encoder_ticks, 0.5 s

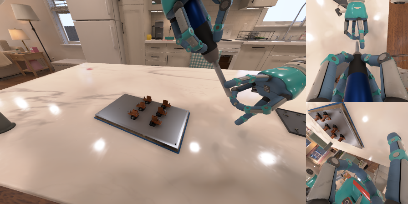R joints 23 37 -13 103 96 -91 -155, 391 -182 108, -17 80 -58, -98 -21 0, 0, tips 0 -5 110, 75 0 122, 0 6 110, -76 0 122. L joints 81 28 -57 94 -83 69 -49, 410 -78 246, -13 -60 -79, -58 -60 55, 23, tips 0 19 122, 18 0 122, 0 -18 122, -19 0 122. Torso joints 411. Base. Camera 166 7 262, 83 7 -56, 8 -100 0
2310,2472,1906,3221,3142,1010,290,0,0,-5,110,75,0,122,0,6,110,-76,0,122,2968,2364,1394,3120,1109,2834,1485,23,0,19,122,18,0,122,0,-18,122,-19,0,122,411,0,0,2048

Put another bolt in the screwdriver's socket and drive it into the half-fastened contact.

2310,2472,1906,3221,3142,1010,289,0,0,-2,108,75,0,122,0,-2,104,-76,0,122,2967,2352,1386,3110,1105,2826,1520,9,0,-8,104,-21,-1,87,0,21,88,21,-1,88,411,0,0,2048
